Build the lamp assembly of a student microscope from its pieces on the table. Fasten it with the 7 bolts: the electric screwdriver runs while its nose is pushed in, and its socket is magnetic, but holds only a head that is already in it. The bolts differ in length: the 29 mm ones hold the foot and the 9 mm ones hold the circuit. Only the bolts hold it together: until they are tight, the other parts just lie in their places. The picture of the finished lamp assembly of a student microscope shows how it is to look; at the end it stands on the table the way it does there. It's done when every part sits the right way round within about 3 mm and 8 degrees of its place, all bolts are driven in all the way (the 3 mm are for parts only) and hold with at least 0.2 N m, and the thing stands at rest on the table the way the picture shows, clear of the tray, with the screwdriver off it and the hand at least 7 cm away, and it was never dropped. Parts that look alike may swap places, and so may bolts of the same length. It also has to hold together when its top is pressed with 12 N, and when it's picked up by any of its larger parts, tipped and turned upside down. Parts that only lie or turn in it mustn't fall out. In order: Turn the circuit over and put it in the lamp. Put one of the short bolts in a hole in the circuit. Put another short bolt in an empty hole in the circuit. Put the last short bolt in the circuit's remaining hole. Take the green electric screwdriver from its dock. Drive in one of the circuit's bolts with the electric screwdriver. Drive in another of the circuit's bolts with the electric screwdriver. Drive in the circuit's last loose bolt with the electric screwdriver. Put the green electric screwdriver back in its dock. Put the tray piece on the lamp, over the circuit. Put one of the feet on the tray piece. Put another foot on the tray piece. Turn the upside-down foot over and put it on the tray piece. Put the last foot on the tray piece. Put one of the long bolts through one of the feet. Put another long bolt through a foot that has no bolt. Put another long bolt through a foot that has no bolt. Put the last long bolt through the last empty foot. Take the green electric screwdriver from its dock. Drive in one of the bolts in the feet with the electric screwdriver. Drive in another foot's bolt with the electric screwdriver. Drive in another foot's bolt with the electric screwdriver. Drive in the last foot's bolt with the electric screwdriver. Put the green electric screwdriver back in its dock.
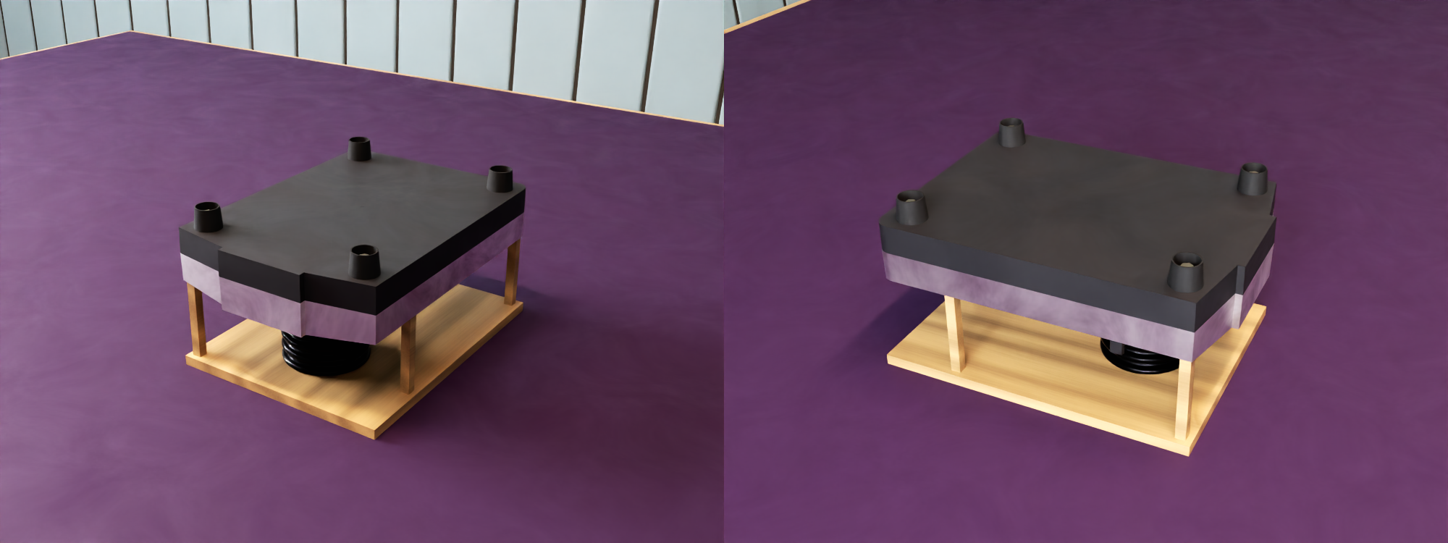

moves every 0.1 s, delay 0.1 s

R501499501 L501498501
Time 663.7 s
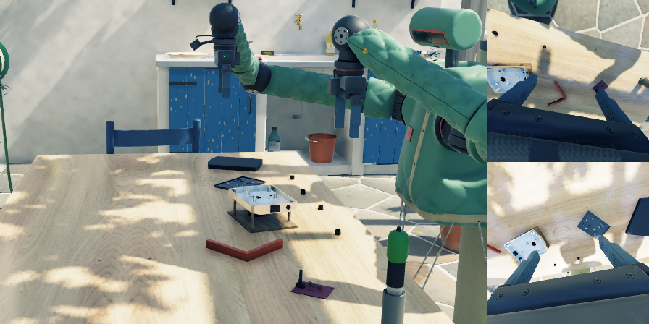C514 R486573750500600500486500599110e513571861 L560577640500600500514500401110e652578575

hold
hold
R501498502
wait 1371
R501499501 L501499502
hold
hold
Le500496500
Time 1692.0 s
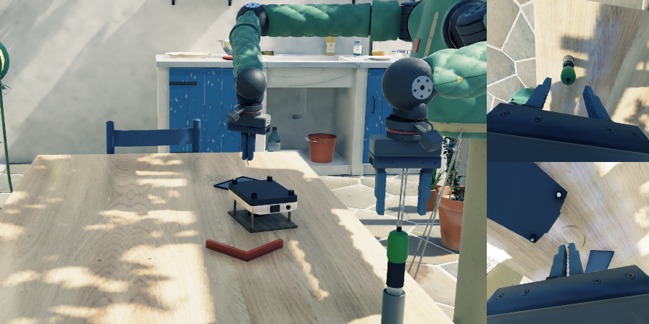C514 R504615725497600505406496534006e509523845 L568591530501600500400501497059e685514577

R505492460482501506500e500513489
R506494460482501505500
R506497460482500505500
R506501459482500505500e501525485
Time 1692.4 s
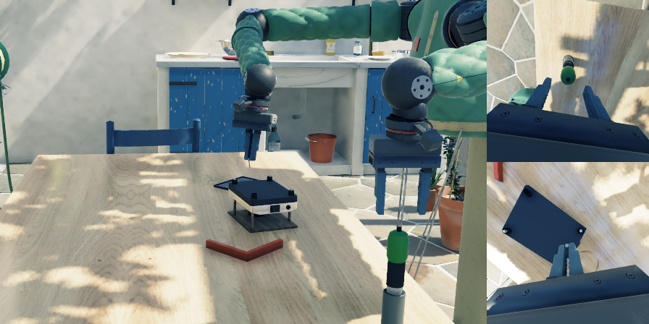C514 R505611707488597480407496536006e509527842 L568591530501600500400501497059e685513577

R506503460482501505500
R506505460482501505500
R506507462483501505500
R506510466485501504500e506534483
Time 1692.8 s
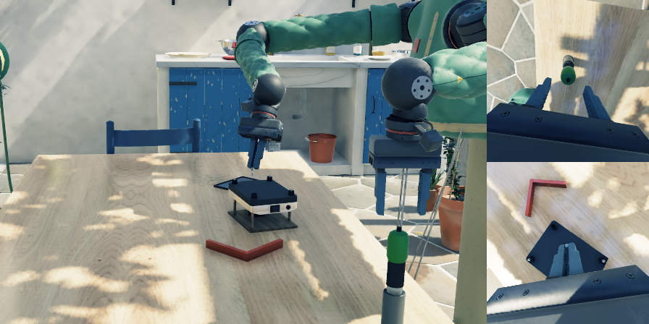C514 R507613688481587455407499537006e510538837 L568591530501600500400501497059e685513577

R504509474488500504500
R503507483491500503500
R502504492
R501501498498500501500
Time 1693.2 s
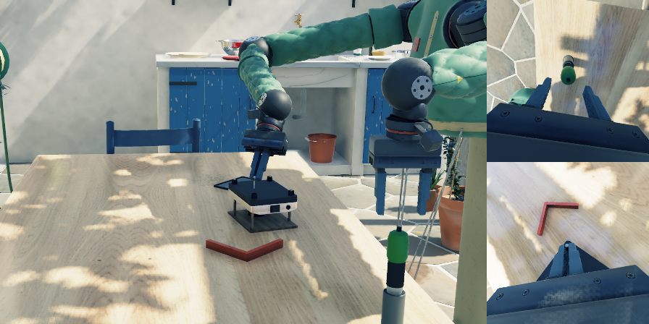C514 R509616676476577441407500538006e512550833 L568591530501600500400501497059e685513577

hold
hold
hold
hold
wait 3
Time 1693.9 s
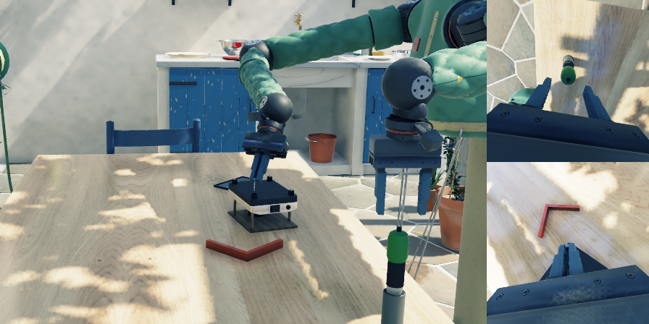C514 R509617675475576440407500538006e512552833 L568591531501600500400501497059e685513577

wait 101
R501499501
R501500501499501499500
R501503501499502499500
R500505501499502499500
R501505500499502499500
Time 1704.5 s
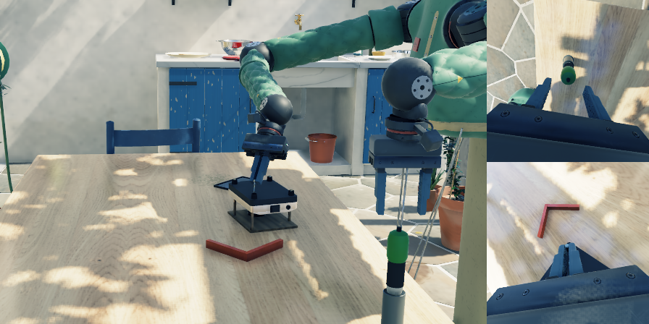C514 R509618675475576440408501540006e513553833 L568591531501600500400501497059e685513577

R501505500499502498500
R501503501
R501501501
R501500501
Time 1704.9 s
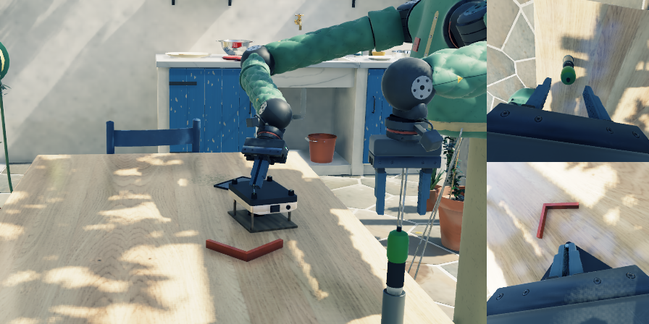C514 R508621675475575439409504541006e513556833 L568591531501600500400501497059e685513577

R501500501
R501500501
hold
hold
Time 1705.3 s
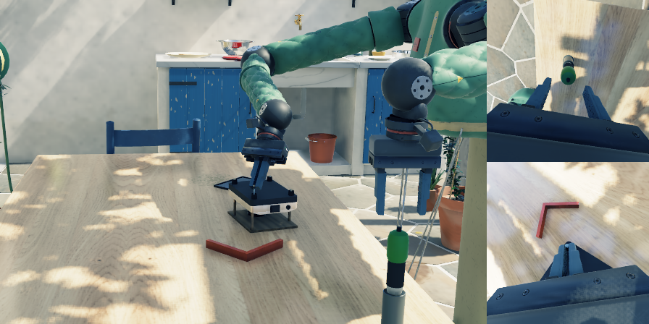C514 R508621675475576439409504541006e514557833 L568591530501600500400501497059e684513577

hold
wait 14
R501499501
R501500501
R501501501
